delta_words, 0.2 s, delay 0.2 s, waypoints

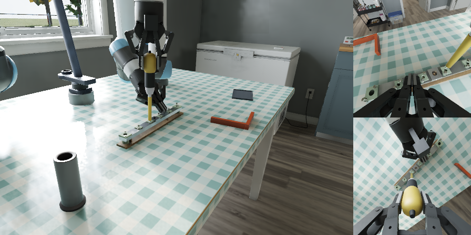R -73 116 684, 0 100 0, 98 0 21, 36. L -45 287 771, 59 63 -51, -72 11 -69, 2. Camera 342, 1 39 92, 100 -3 0

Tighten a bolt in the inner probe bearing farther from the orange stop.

R right 2 up 3 near 2 tipaway 0 close 12 L right 2 down 5 near 1 tipaway 0 open 4
